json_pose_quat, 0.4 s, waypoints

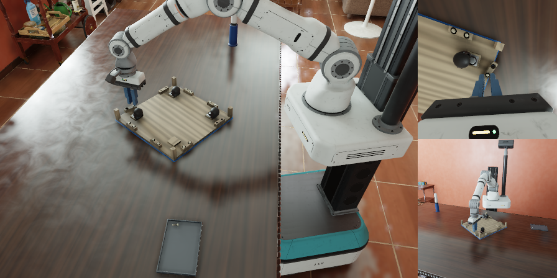R 723 -192 48, 0 0 -100, 87 -48 0, 13. Base. Camera 612 829 776, -13 -72 -68, -99 17 0
{"arm": {"position": [0.723, -0.192, 0.048], "rotation": [0.001, -0.862, -0.508, -0.002], "gripper": 0.013}, "base": [0.000, 0.000, 0.000]}

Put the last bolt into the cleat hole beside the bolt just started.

{"arm": {"position": [0.728, -0.190, 0.048], "rotation": [0.001, -0.879, -0.477, -0.002], "gripper": 0.027}, "base": [0.001, 0.000, -0.001]}
